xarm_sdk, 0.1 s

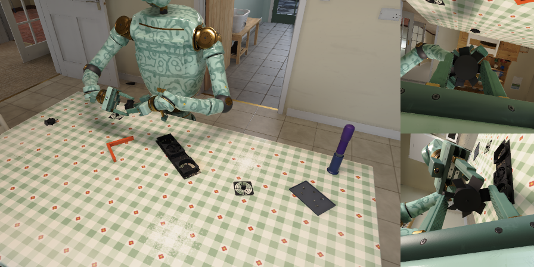R 439 -1 189, -1 99 -12, 57 -9 -82, 68. L 438 23 183, 1 -92 -39, 100 1 0, 46. Base. Camera 1301 755 821, -74 -34 -58, -42 91 1
right.set_servo_cartesian([438.7, -0.7, 188.8, -98.2, -34.1, 5.1])
right.set_gripper_position(529)
left.set_servo_cartesian([438.3, 23.1, 182.6, 180.0, 66.9, 90.5])
left.set_gripper_position(353)
base.move(0.0, 0.0, 0.0)

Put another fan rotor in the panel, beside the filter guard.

right.set_gripper_position(499)
left.set_servo_cartesian([438.2, 20.2, 183.1, 180.1, 66.9, 90.6])
base.move(0.1, 0.0, 0.0)
